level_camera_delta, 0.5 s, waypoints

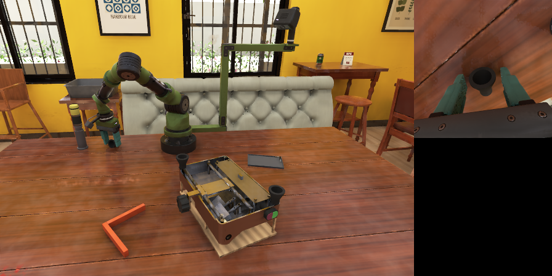R -443 510 1057, 4 100 9, -93 1 36, 58. Camera 535, 0 42 91, 100 -1 0

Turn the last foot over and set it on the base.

R499500494508500497492
